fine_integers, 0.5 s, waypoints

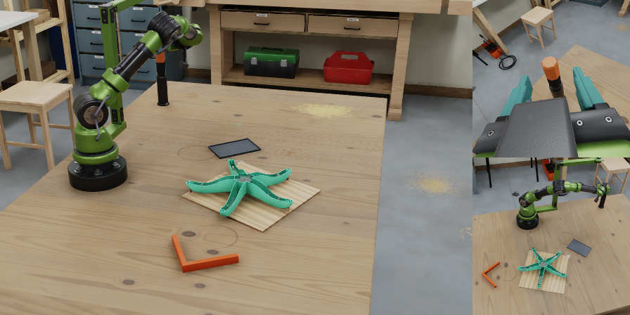R 5 595 235, -67 61 -42, 67 74 0, 67. Camera 788 -1380 809, -23 87 -44, 97 25 -1
514,59486,23450,-7321,-19002,-4638,6662

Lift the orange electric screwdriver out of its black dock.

-1929,62597,21858,-4769,-19625,-2990,5635
